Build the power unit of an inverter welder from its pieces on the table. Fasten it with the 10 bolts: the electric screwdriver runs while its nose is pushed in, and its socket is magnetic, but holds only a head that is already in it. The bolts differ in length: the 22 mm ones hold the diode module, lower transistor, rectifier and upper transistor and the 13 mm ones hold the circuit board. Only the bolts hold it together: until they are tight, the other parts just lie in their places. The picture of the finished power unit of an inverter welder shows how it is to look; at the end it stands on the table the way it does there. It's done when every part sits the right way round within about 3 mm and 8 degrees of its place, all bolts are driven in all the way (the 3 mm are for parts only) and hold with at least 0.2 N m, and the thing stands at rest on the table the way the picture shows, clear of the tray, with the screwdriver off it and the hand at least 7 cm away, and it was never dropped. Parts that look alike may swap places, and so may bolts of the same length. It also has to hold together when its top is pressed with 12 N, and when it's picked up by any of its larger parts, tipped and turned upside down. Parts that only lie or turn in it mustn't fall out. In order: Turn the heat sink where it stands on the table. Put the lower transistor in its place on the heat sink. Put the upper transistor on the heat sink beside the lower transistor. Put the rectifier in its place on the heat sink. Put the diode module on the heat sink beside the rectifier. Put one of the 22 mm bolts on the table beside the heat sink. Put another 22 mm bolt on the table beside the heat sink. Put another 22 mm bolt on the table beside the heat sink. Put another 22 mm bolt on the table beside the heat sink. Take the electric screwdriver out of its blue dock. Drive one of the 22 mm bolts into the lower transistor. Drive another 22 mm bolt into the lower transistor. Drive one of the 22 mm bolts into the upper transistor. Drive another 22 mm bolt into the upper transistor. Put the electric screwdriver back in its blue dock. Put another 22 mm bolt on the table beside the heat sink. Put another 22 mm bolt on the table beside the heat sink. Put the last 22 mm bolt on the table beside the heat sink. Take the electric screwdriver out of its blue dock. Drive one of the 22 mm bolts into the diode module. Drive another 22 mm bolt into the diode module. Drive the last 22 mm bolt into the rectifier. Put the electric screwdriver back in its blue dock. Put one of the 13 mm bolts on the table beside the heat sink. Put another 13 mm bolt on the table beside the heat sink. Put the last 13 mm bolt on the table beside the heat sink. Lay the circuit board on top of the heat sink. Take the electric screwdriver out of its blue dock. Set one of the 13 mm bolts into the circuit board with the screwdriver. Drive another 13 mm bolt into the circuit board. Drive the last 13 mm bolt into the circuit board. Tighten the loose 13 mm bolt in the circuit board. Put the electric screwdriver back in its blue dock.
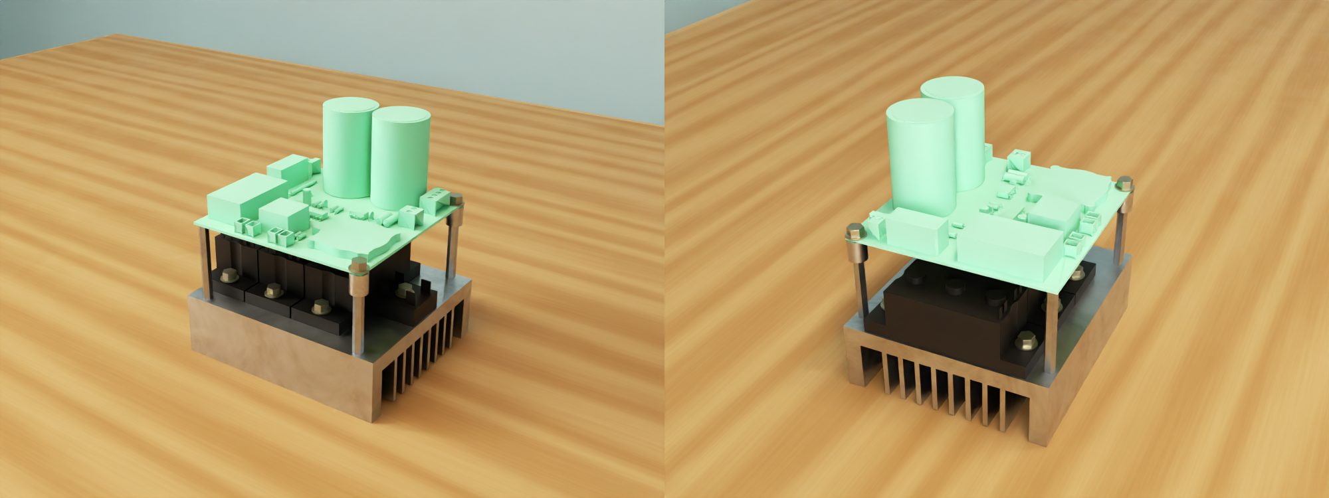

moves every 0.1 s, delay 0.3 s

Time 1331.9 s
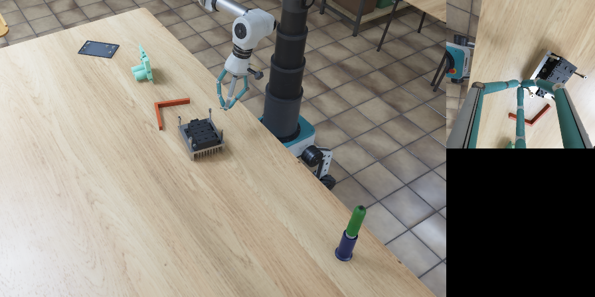C547 R505766545478597495409477466006t500489699i508504698m492504698e477692631

R501509499
hold
hold
hold
